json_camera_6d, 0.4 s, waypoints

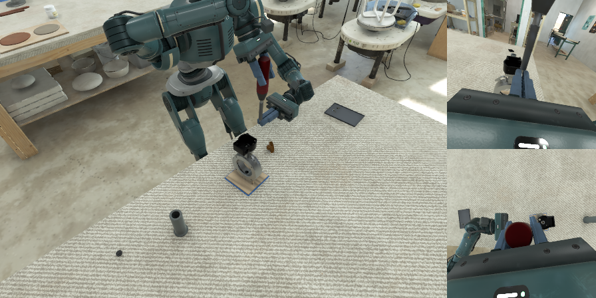R 123 -205 790, 43 81 40, -63 59 -50, 35. L 130 -94 926, -77 56 -31, -63 -55 56, 3. Base. Camera 836, -5 -68 -73
{"right": {"position": [0.123, -0.205, 0.790], "rotation": [0.644, 0.038, -0.764, -0.633, 0.587, -0.505], "gripper": 0.035}, "left": {"position": [0.130, -0.094, 0.926], "rotation": [-0.141, -0.623, -0.769, -0.625, -0.546, 0.557], "gripper": 0.003}, "base": [0.000, 0.000, 0.000]}

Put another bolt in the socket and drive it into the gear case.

{"right": {"position": [0.124, -0.202, 0.792], "rotation": [0.646, 0.041, -0.763, -0.633, 0.587, -0.505], "gripper": 0.000}, "left": {"position": [0.130, -0.095, 0.925], "rotation": [-0.135, -0.629, -0.766, -0.626, -0.545, 0.558], "gripper": 0.003}, "base": [0.000, 0.000, 0.000]}
